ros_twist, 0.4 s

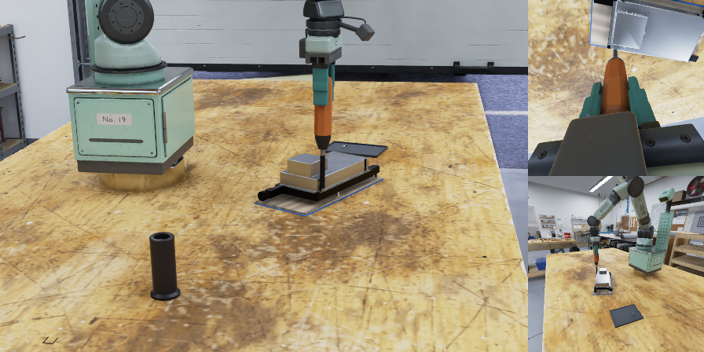R 437 -130 228, 0 -1 -100, 14 99 -1, 32. Camera 637 -1728 570, -19 94 -30, 98 19 -2

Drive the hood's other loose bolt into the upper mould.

twist: {linear: {x: 0.002, y: -0.001, z: 0.000}, angular: {x: 0.00, y: 0.00, z: 0.00}}
gripper: {position: 0.000}
